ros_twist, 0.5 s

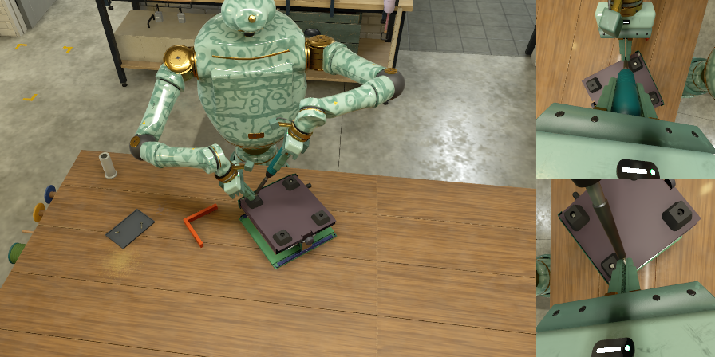R 470 -39 173, 1 51 -86, 100 0 1, 3. L 469 54 316, 1 -47 -88, -97 20 -12, 31. Base. Camera 1527 -39 1385, -68 4 -73, 9 100 -3

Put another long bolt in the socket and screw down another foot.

right_twist: {linear: {x: 0.000, y: 0.001, z: 0.016}, angular: {x: 0.00, y: 0.00, z: 0.00}}
right_gripper: {position: 0.000}
left_twist: {linear: {x: 0.000, y: 0.000, z: 0.000}, angular: {x: 0.00, y: 0.00, z: 0.00}}
left_gripper: {position: 0.021}
cmd_vel: {linear: {x: 0.000, y: 0.000}, angular: {z: 0.000}}
